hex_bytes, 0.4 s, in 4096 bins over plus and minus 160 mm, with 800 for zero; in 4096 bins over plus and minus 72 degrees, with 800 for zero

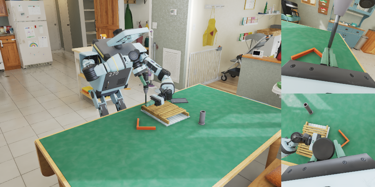R 38 509 1461, 45 86 -25, -49 1 -87, 36. L 44 682 1469, -80 15 -58, -59 0 81, 2. Base. Camera 804, 0 37 93, 100 0 0

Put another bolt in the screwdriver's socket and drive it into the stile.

80880B80272E80095FC29800800800800800800FEE800800800
